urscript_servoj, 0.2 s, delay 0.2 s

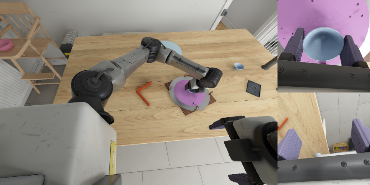R joints 96 6 -68 106 102 -110 103, 375 57 345, 0 0 -100, 0 -100 0, 94. L joints 64 55 -73 96 62 -96 121, 531 394 59, 2 28 -96, 99 -13 -2, 66. Torso joints 493. Base. Camera 165 66 626, 4 49 -87, 100 -8 0
servoj([1.6688, 0.1060, -1.1849, 1.8429, 1.7821, -1.9223, 1.7935]) # right
rq_move(0) # right
servoj([1.1146, 0.9668, -1.2823, 1.6765, 1.0735, -1.6752, 2.1191]) # left
rq_move(76) # left
set_torso([0.493])
set_base([0.000, 0.000, 0.0000])

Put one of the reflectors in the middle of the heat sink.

servoj([1.1046, 0.9445, -1.3039, 1.6659, 1.0300, -1.6865, 2.1359]) # left
rq_move(106) # left
set_base([0.000, 0.000, 0.0001])
